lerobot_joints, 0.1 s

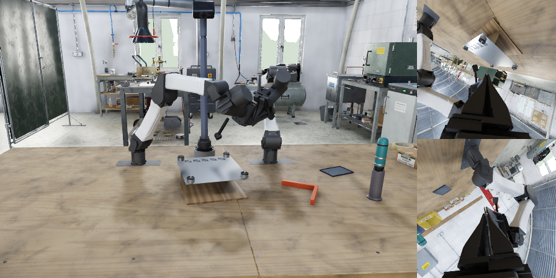R joints 54 35 60 51 19 -31, 218 172 219, -65 71 -27, -75 -54 38, 6. L joints 3 -47 122 68 47 -24, 198 191 213, 41 -70 -58, 73 64 -25, 1. Camera 1451 -45 502, -96 4 -27, 4 100 0
{"right_j1.pos": 53.5, "right_j2.pos": 34.5, "right_j3.pos": 59.7, "right_j4.pos": 51.1, "right_j5.pos": 19.1, "right_j6.pos": -30.7, "right_grip.pos": 8, "left_j1.pos": 2.8, "left_j2.pos": -47.3, "left_j3.pos": 122.4, "left_j4.pos": 67.6, "left_j5.pos": 47.3, "left_j6.pos": -24.1, "left_grip.pos": 2}

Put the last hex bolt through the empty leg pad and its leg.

{"right_j1.pos": 53.5, "right_j2.pos": 34.5, "right_j3.pos": 59.7, "right_j4.pos": 51.1, "right_j5.pos": 19.1, "right_j6.pos": -30.7, "right_grip.pos": 0, "left_j1.pos": 2.8, "left_j2.pos": -47.3, "left_j3.pos": 122.4, "left_j4.pos": 67.6, "left_j5.pos": 47.3, "left_j6.pos": -24.1, "left_grip.pos": 22}
